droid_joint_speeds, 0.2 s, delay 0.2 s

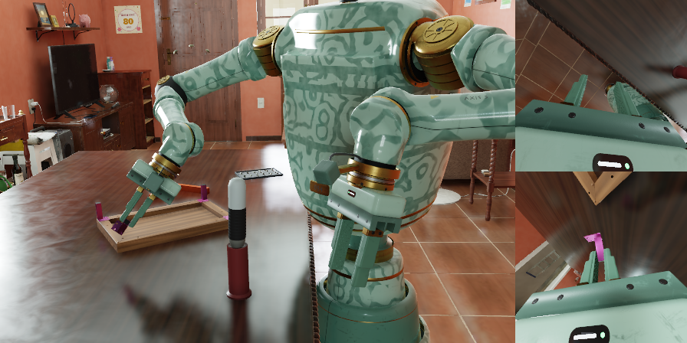R joints 66 55 -91 123 41 -86 49, 491 -236 99, 65 -6 -75, -64 49 -59, 12. L joints 57 79 -62 130 94 -87 62, 403 329 162, 25 -7 -97, -26 -97 0, 50. Torso joints 318. Base. Camera 893 802 483, -57 -78 -26, -81 59 -3

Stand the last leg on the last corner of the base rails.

[-0.28, 0.23, 0.28, 0.11, -0.21, 0.12, 0.95, 1.00, 0.00, 0.00, 0.00, 0.00, 0.00, 0.00, 0.00, 0.55, 0.000, 0.000, 0.000, 0.00]
